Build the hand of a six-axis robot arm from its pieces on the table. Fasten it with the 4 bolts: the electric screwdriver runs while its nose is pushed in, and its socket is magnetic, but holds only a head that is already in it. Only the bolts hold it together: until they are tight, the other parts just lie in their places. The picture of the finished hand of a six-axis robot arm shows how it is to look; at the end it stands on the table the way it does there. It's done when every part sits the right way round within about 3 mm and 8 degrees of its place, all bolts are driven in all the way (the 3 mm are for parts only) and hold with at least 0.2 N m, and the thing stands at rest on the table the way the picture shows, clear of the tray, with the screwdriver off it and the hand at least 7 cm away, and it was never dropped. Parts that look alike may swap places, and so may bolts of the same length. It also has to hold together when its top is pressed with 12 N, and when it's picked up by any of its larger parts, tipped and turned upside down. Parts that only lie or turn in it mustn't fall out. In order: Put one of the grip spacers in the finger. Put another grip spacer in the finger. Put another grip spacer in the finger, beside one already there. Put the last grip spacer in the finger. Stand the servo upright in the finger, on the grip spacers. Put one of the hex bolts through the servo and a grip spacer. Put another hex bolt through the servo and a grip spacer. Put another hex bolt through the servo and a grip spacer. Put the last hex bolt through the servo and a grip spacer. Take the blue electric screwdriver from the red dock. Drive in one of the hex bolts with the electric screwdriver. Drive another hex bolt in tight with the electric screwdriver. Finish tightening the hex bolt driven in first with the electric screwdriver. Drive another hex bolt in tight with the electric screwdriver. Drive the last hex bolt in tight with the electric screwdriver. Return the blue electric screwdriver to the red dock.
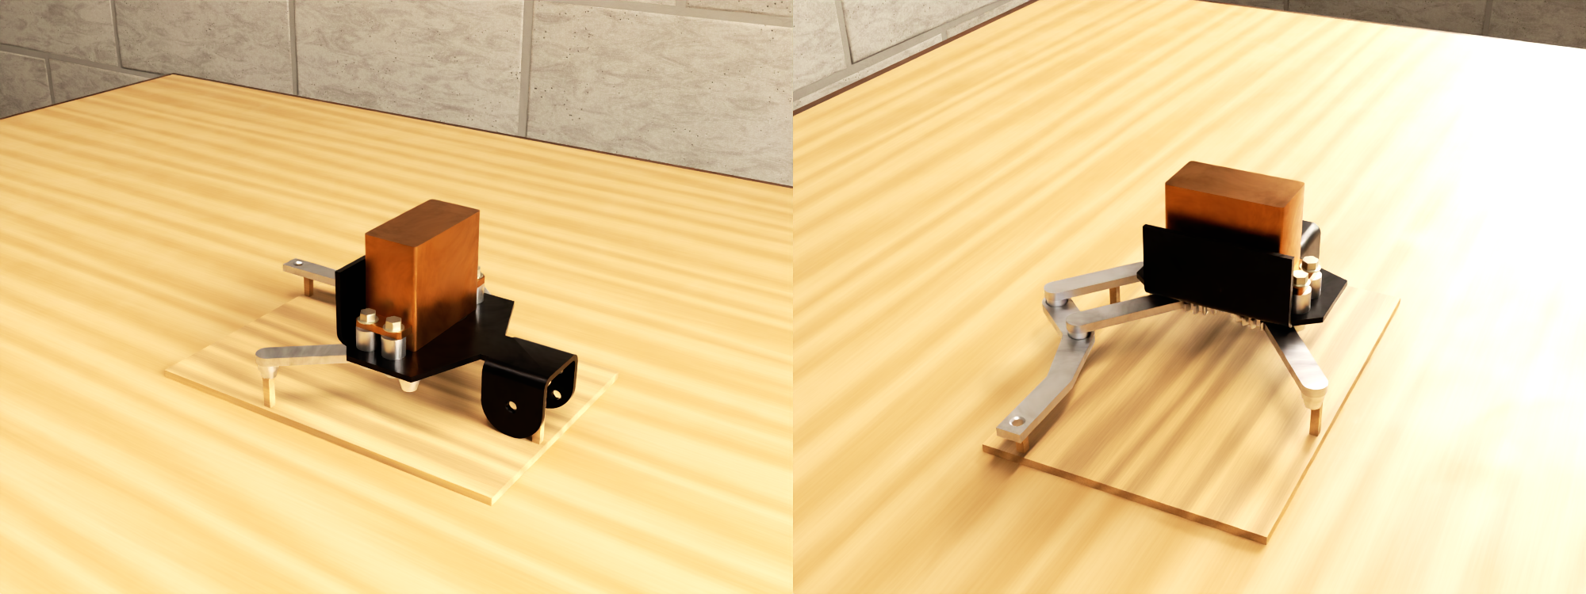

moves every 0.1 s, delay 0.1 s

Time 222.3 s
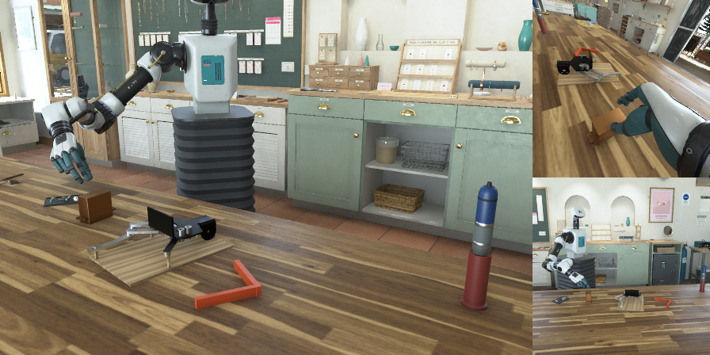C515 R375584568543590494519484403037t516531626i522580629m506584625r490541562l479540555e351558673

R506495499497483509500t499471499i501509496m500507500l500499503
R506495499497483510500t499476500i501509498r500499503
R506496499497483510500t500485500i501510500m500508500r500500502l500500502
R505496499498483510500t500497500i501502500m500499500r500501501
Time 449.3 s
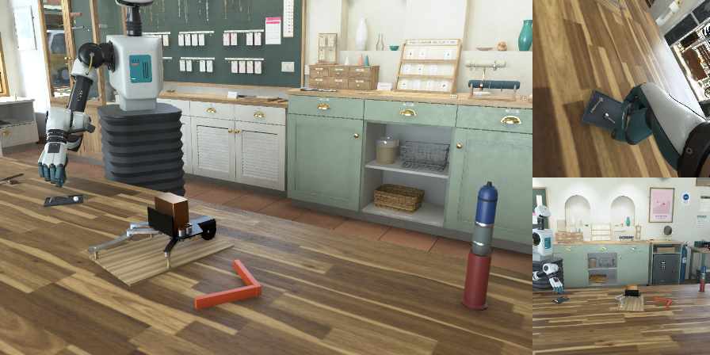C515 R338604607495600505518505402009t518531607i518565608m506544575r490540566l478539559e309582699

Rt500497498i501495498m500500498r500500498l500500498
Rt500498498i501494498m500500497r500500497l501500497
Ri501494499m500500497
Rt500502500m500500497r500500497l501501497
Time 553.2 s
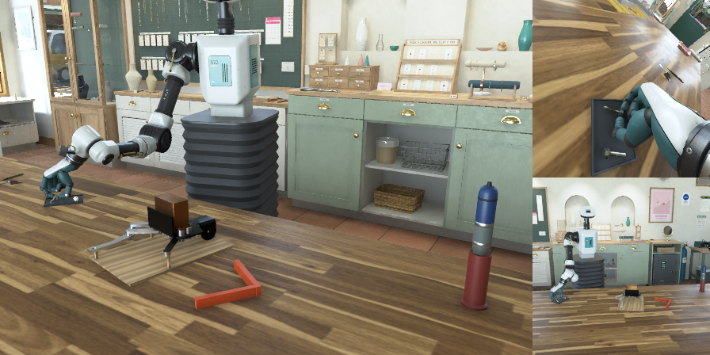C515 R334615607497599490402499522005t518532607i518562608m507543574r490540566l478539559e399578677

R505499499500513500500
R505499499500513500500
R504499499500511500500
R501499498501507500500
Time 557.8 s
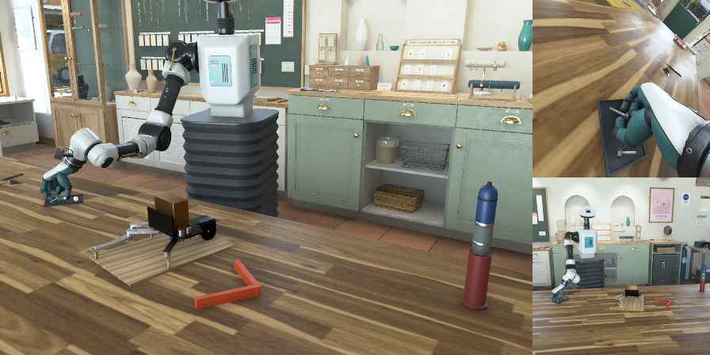C515 R334616604497599490403500525005t518533606i518561608m507543574r490540566l478539559e399576673

Rt500504500i500496500
Rt500500499i500499499
Rt500502498i500498498m500500497r500500497l501501498
R501499501
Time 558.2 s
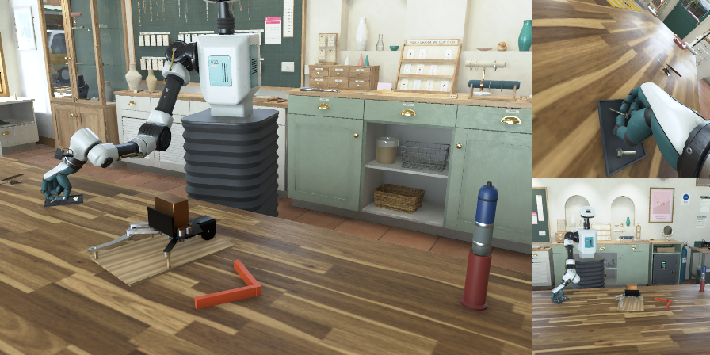C515 R334616604497599490403500525000t518536606i519557607m507543574r490540566l478539559e399576673

R501500501i500498499m500500497r500500497l501500497
Rt500502500i500498500m500500497r500500497l500500498
Rm500500497l500500498
R501500500m500500497r500500497l500500498
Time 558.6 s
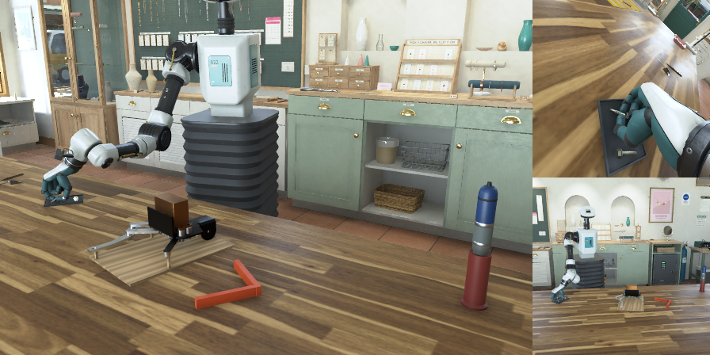C515 R334617604497599490403500525000t518538605i519555606m507544570r490540562l479540556e399576673

Rt500502499i500498499m500500497r500500497l500501498
Rm500500497r500501498l500501498
R501499501m500500497r500501498l500501498
Ri500498500m500501498r500501499
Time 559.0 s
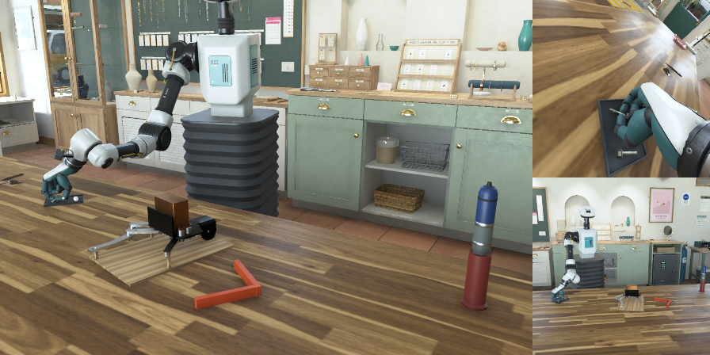C515 R334617604497599490403500525000t518538605i519555606m507544566r490541559l479541553e399576673

Rr500501499
Rr500501499
Rr500501499
hold
hold
hold
hold
hold
hold
hold
hold
hold
Rt501502500
hold
hold
Ri500498499
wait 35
Rt500503499
hold
hold
hold
hold
hold
hold
hold
hold
hold
hold
hold
hold
R501498500t500503499i500496499
R501494500t501504498i501496498m500500499r499501499l500501499
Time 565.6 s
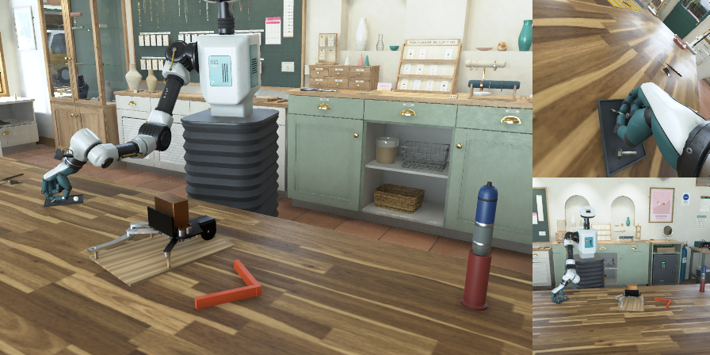C515 R334617604497599490403500525000t518538605i519555607m507545565r490542557l479541552e399576673

R502487500
R501478501t501505498i501495498
R502471504t500505498m500500499r500501499l500500499
R504466513
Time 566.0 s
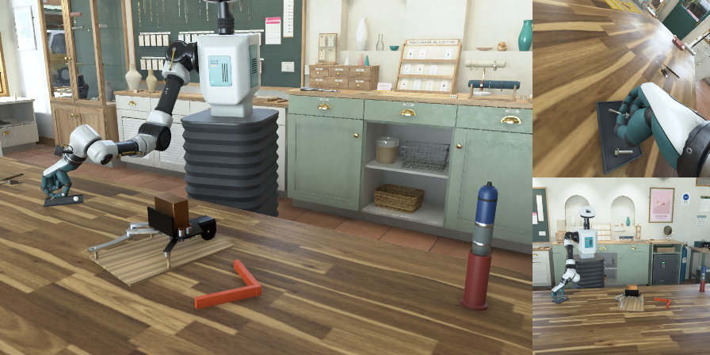C515 R334611604497599490403500525000t518538605i519554607m507545564r490543557l478542552e398576673

R508464522
R510464529501500500500t501505498
R510466530502499500500
R507472527505498501500
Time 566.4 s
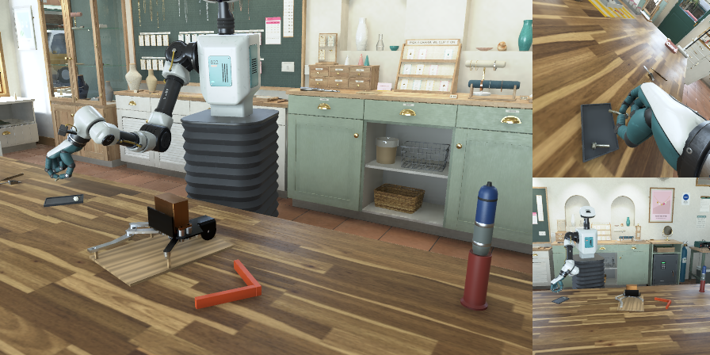C515 R337597614497599490403499525000t517538606i519554607m507545563r490543556l478542551e398579679

R505479522509497502500i501495497
R502486517513496503500
R500490514516496504500
R498492512517495505500
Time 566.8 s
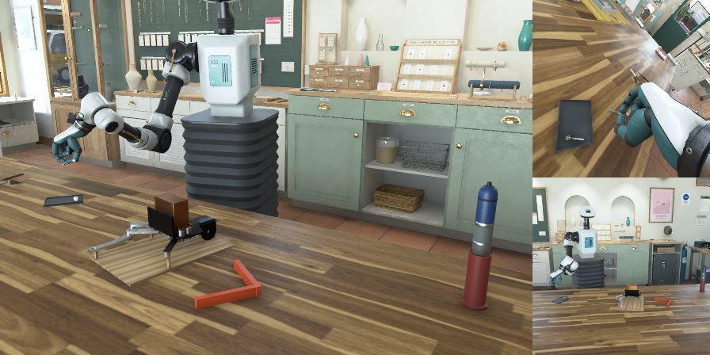C515 R338589623493600504402493520000t518538606i519554607m507545563r490543556l478542551e398579679

R497492511517494505500
R497492512518494505500
R498491512517495505500
R498491512517495505500
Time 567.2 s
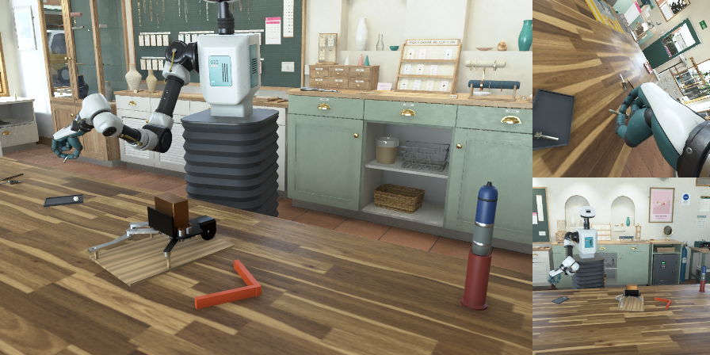C515 R336586629485595528402482509000t518538606i519554607m507545563r490543556l478542551e399579678

R497491512517494505500
R497492513518494505500
R498493513518495504500
R499493513518495504500
